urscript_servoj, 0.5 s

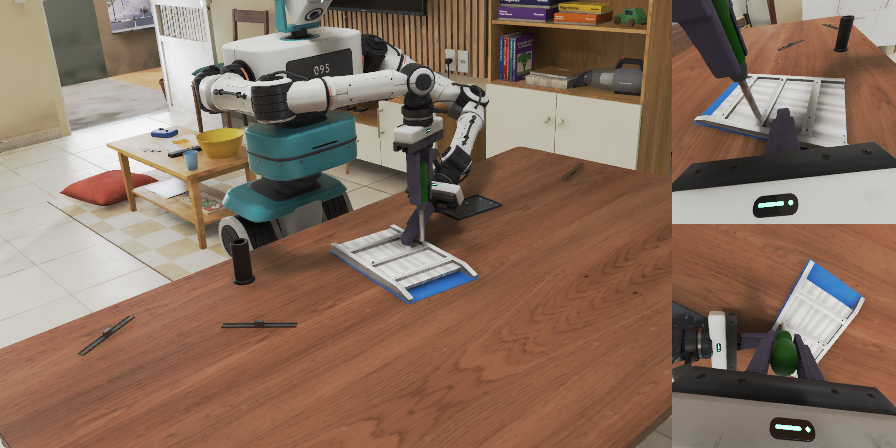R joints 95 12 -91 81 -85 91 -124, 488 -17 142, 1 0 -100, 21 -98 0, 35. L joints 50 44 -80 102 104 -24 128, 445 -24 29, 18 -87 -46, -98 -21 0, 0. Torso joints 304. Base. Camera 1553 -1097 722, -73 57 -39, 64 77 -7
servoj([1.6601, 0.2148, -1.5937, 1.4053, -1.4902, 1.5806, -2.1630]) # right
rq_move(186) # right
servoj([0.8788, 0.7669, -1.4024, 1.7873, 1.8104, -0.4148, 2.2392]) # left
rq_move(255) # left
set_torso([0.304])
set_base([0.000, 0.000, 0.0000])

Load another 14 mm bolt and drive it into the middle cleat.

servoj([1.6590, 0.2158, -1.5910, 1.3900, -1.4846, 1.5854, -2.1795]) # right
rq_move(255) # right
servoj([0.8810, 0.7656, -1.4092, 1.7830, 1.8030, -0.4171, 2.2456]) # left
set_base([0.000, 0.000, -0.0001])
